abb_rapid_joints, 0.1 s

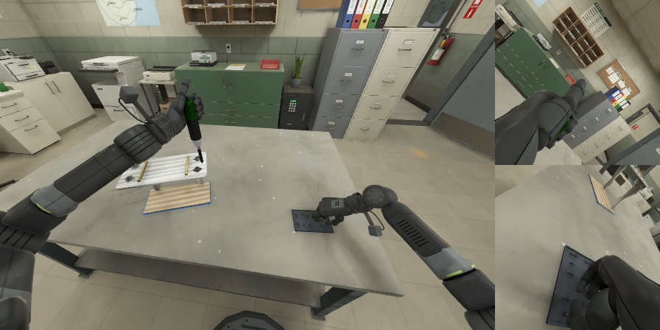R joints 39 45 -38 87 84 -71 -61, 481 -234 784, 7 -1 -100, 18 98 0, 3, tips 18 33 107, 18 60 108, 6 43 74, -10 40 66, -21 39 60. L joints 58 59 -43 116 18 -31 145, 575 189 1201, 53 -85 6, -84 -53 -6, 0, tips 65 -95 79, 22 -45 81, 5 -43 80, -11 -40 79, -29 -49 79. Torso joints 278. Base. Head 7 38. Camera 104 12 1377, 75 10 -65, 13 -99 -1
T_ROB_R: MoveAbsJ [38.7,44.8,-38.3,87.0,84.1,-71.0,-61.4], vmax, fine, tool0;
T_ROB_R: g_MoveTo 3.4;
T_ROB_R: Set_thumb [17.8,33.4,106.7];
T_ROB_R: Set_index [18.1,60.3,108.2];
T_ROB_R: Set_middle [6.4,43.4,74.0];
T_ROB_R: Set_ring [-9.7,40.3,66.1];
T_ROB_R: Set_little [-21.4,39.2,59.6];
T_ROB_L: MoveAbsJ [57.7,58.9,-43.4,116.4,18.0,-31.3,145.2], vmax, fine, tool0;
T_ROB_L: g_MoveTo 0.0;
T_ROB_L: Set_thumb [65.4,-95.3,79.3];
T_ROB_L: Set_index [21.5,-45.0,81.0];
T_ROB_L: Set_middle [4.6,-42.9,80.1];
T_ROB_L: Set_ring [-11.3,-40.2,78.8];
T_ROB_L: Set_little [-28.7,-48.5,79.0];
Set_torso [278.1];
Set_base [0.0,0.0,0.0];
Set_head [7.4,37.7];

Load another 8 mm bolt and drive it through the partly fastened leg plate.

T_ROB_R: MoveAbsJ [38.6,44.7,-38.3,86.9,84.1,-70.9,-61.5], vmax, fine, tool0;
T_ROB_R: g_MoveTo 3.3;
T_ROB_R: Set_thumb [17.8,34.1,106.6];
T_ROB_R: Set_index [18.1,59.8,108.0];
T_ROB_R: Set_middle [6.3,43.4,74.0];
T_ROB_R: Set_ring [-9.7,40.3,66.2];
T_ROB_R: Set_little [-21.3,39.2,59.2];
T_ROB_L: MoveAbsJ [54.7,60.0,-42.4,115.7,15.6,-29.4,146.2], vmax, fine, tool0;
T_ROB_L: g_MoveTo 0.5;
T_ROB_L: Set_thumb [64.0,-95.7,79.8];
T_ROB_L: Set_index [22.4,-45.8,76.6];
T_ROB_L: Set_middle [4.7,-43.7,74.8];
T_ROB_L: Set_ring [-11.4,-40.2,75.6];
T_ROB_L: Set_little [-28.7,-48.0,77.6];
